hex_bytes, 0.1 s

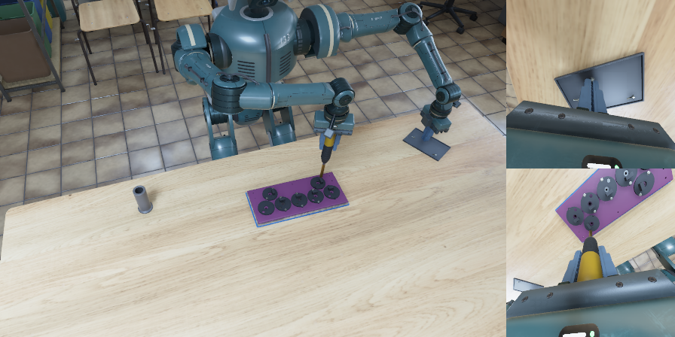R 239 846 801, 0 100 1, -99 0 12, 30. L 666 1016 1009, 0 100 0, 25 0 -97, 2. Base. Camera 1031, 1 77 64, 100 -1 0

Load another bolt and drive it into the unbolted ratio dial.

7FE7F680B800800800FFF800800800800800800FFC800800800
